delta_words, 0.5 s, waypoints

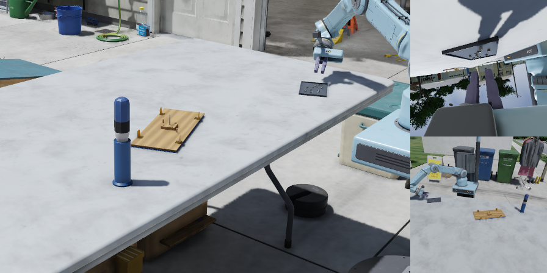R 430 622 2255, -24 59 -77, 96 0 -30, 11. Base. Camera 680, 1 37 93, 100 -4 0

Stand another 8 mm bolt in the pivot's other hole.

R right 3 down 30 away 5 tipnear 1 cw 3 B500500500
